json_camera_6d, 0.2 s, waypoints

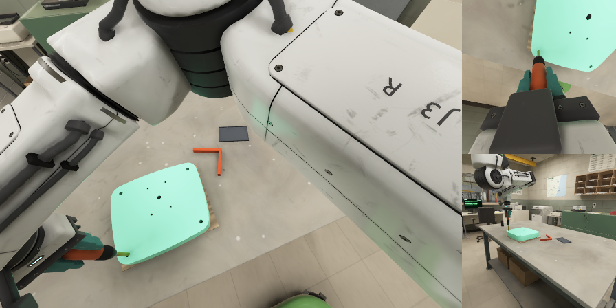R -302 203 326, 1 56 83, 64 -64 43, 30. Base. Head -20 56. Camera 1368, 0 -56 -83
{"arm": {"position": [-0.302, 0.203, 0.326], "rotation": [-0.772, -0.523, 0.363, 0.636, -0.640, 0.431], "gripper": 0.030}, "base": [0.000, 0.000, 0.000], "head": [-0.347, 0.979]}

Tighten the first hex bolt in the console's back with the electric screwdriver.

{"arm": {"position": [-0.311, 0.188, 0.316], "rotation": [-0.772, -0.523, 0.362, 0.636, -0.640, 0.431], "gripper": 0.001}, "base": [0.000, 0.000, 0.000], "head": [-0.346, 0.979]}
